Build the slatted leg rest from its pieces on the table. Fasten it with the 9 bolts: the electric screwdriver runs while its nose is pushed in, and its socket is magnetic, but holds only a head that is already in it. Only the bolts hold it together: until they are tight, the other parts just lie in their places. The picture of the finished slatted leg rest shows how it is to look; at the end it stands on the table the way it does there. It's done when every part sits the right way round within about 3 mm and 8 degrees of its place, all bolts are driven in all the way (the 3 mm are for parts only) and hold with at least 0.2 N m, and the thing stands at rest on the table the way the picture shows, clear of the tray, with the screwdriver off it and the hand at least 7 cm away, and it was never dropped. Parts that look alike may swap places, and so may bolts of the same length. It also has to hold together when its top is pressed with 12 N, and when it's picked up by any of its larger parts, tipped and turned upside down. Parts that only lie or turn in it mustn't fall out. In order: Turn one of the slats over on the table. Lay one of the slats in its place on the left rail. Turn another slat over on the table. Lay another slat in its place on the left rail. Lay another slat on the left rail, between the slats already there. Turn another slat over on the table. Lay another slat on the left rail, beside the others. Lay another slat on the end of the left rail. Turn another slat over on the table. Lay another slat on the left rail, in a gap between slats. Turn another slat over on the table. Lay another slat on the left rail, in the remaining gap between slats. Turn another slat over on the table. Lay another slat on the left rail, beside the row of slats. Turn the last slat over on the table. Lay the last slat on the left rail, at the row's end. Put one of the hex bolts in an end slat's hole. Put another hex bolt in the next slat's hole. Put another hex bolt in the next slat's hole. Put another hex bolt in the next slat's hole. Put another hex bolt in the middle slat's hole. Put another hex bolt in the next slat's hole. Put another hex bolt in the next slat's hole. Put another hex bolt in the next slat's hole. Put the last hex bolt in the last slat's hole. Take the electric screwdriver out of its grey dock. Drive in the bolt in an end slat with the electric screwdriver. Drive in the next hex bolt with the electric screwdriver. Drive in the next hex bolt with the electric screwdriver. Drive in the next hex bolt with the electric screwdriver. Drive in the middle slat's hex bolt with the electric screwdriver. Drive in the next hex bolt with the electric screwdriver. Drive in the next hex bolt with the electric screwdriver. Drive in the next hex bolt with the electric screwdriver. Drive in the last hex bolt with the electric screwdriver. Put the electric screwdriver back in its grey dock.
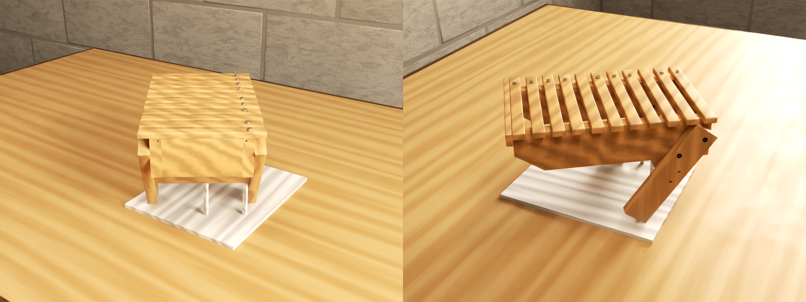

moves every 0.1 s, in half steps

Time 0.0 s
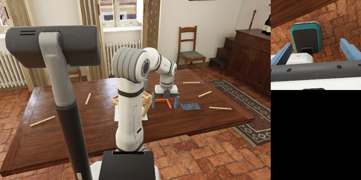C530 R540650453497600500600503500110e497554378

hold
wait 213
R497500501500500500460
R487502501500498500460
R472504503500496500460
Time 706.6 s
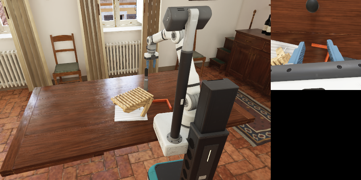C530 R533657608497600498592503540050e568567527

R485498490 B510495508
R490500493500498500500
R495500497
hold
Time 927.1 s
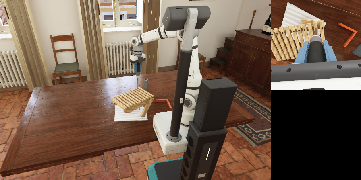C530 R504644557498600498581503559031e571557498

hold
R500500500
hold
hold
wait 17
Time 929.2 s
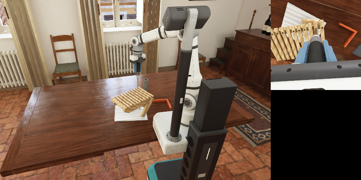C530 R504644557497600498581503559031e571557498

R501498503
hold
hold
R500496500
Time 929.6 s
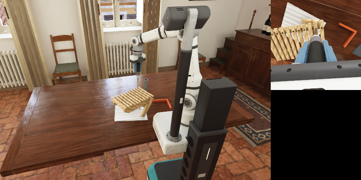C530 R504644558498600498581503559031e571557499

hold
hold
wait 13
R501500498
hold
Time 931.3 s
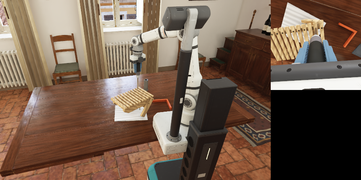C530 R504644558498600498581503559031e571557498

hold
R500500500
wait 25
R501498498
hold
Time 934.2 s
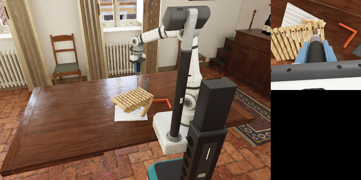C530 R504644558498600498581503559031e571557498

hold
hold
hold
hold
hold
hold
hold
hold
hold
hold
hold
hold
hold
hold
hold
hold
hold
R500500500
hold
hold
hold
R500502500
hold
R500500500
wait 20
R499498497
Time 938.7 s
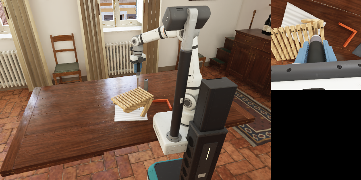C530 R504644558498600498581503559031e571557498

hold
hold
hold
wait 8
R500496500
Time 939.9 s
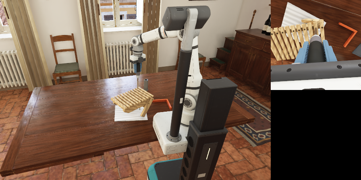C530 R504644557498600498581503559031e571556498

hold
R500498500
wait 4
R500498500
hold
R499500502
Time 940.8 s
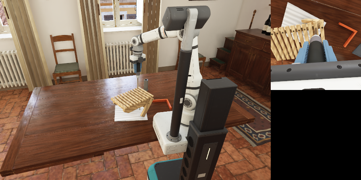C530 R504644557498600498581503559031e571556498

hold
hold
R502500501
hold
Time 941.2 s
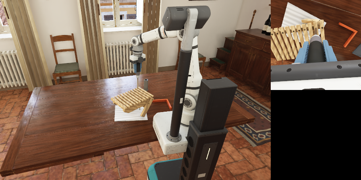C530 R504644558497600498581504559031e571557498

hold
hold
hold
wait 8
R499500502
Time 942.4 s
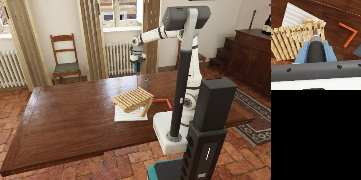C530 R504644558497600498581504559031e571557498

hold
hold
hold
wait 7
R500498500
